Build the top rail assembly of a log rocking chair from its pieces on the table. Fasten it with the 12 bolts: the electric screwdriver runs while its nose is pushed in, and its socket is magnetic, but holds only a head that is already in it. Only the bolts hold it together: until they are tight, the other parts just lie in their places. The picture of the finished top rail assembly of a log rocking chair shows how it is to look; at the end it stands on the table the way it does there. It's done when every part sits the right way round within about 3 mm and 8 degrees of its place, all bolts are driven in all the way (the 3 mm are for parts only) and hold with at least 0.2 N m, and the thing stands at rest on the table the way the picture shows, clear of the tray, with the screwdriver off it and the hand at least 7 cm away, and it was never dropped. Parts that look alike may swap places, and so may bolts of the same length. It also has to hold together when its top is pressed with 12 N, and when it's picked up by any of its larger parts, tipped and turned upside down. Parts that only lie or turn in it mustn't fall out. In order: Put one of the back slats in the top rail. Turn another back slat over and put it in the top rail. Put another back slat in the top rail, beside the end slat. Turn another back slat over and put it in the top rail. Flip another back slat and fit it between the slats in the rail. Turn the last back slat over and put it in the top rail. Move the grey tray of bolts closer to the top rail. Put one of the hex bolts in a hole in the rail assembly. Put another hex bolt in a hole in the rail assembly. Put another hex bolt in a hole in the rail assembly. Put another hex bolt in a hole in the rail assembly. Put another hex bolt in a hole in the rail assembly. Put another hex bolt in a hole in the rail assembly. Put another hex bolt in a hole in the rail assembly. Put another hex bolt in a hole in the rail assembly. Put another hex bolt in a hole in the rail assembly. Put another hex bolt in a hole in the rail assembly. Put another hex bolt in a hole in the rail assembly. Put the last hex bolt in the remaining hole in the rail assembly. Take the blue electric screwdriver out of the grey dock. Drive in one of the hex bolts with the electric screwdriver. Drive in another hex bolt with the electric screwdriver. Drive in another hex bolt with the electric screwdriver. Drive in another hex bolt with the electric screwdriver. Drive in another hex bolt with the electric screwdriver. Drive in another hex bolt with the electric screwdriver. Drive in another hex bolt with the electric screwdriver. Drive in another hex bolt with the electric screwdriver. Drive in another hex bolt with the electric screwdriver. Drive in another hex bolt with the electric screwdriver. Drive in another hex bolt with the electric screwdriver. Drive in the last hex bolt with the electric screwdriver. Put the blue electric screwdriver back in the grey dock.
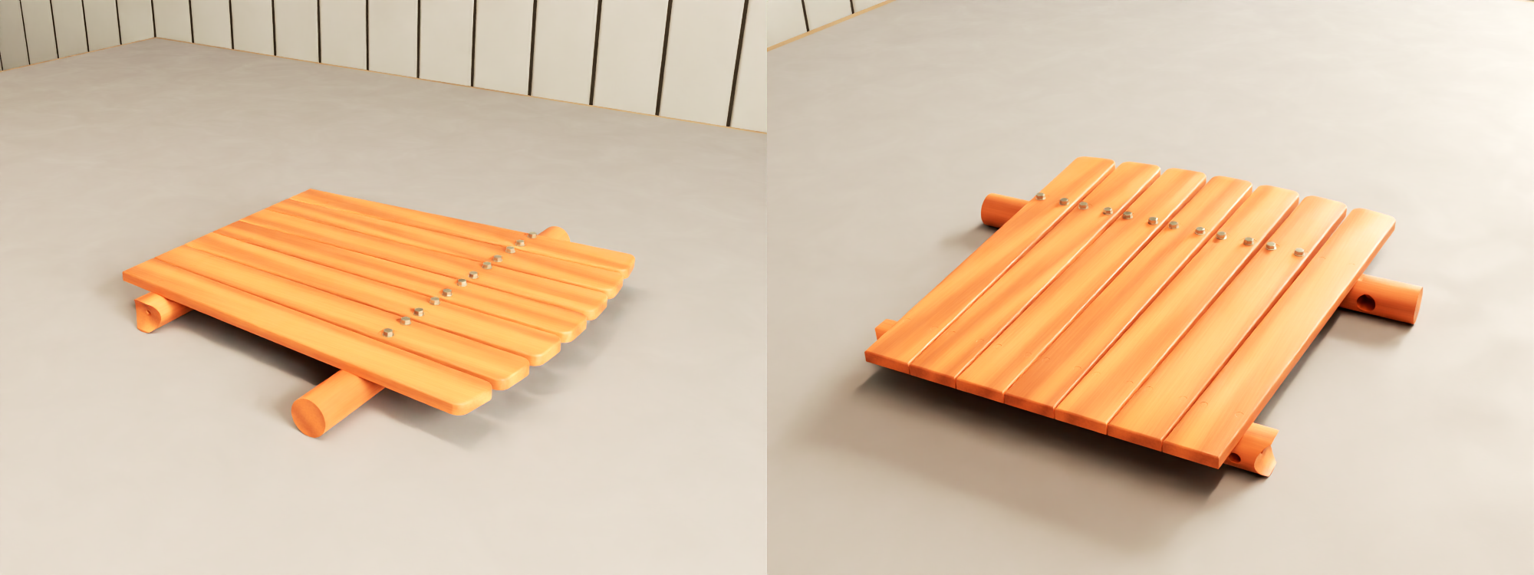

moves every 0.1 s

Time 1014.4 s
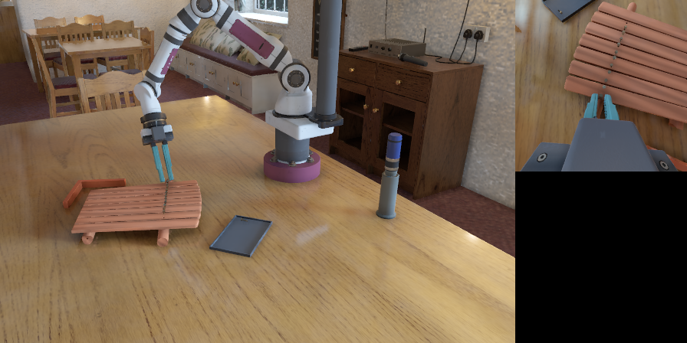C525 R433629521520587454407503464012

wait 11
R500496500
R500487500
R504481497503503498503
R511482492507508494500
R519487487511514491500
